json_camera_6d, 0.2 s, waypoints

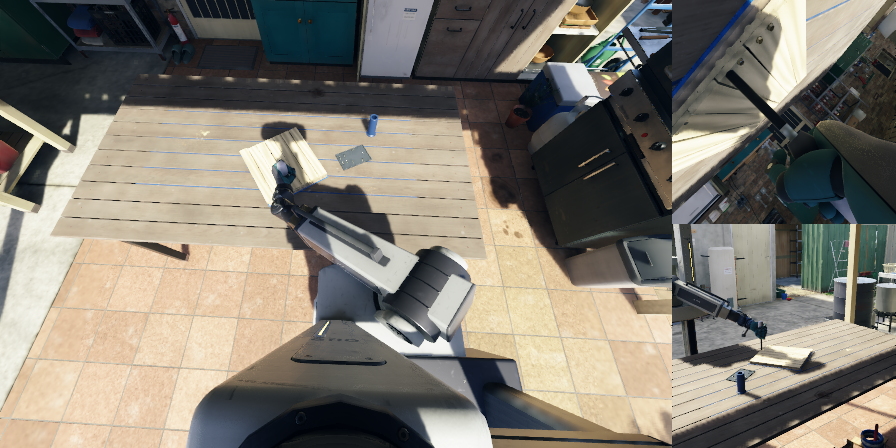R -169 -240 894, 51 -78 37, -85 -38 37, 0, tips 35 65 102, 18 32 75, 5 29 74, -8 26 68, -20 27 69. Base. Camera 884, 0 -36 -93
{"arm": {"position": [-0.169, -0.240, 0.894], "rotation": [0.148, 0.500, 0.853, -0.849, -0.379, 0.369], "gripper": 0.000, "thumb": [0.035, 0.065, 0.102], "index": [0.018, 0.032, 0.075], "middle": [0.005, 0.029, 0.074], "ring": [-0.008, 0.026, 0.068], "little": [-0.020, 0.027, 0.069]}, "base": [0.000, 0.000, 0.000]}

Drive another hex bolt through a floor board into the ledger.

{"arm": {"position": [-0.167, -0.239, 0.895], "rotation": [0.144, 0.503, 0.852, -0.835, -0.400, 0.377], "gripper": 0.000, "thumb": [0.034, 0.068, 0.101], "index": [0.019, 0.032, 0.073], "middle": [0.005, 0.029, 0.075], "ring": [-0.008, 0.028, 0.053], "little": [-0.017, 0.027, 0.051]}, "base": [0.000, 0.000, 0.000]}
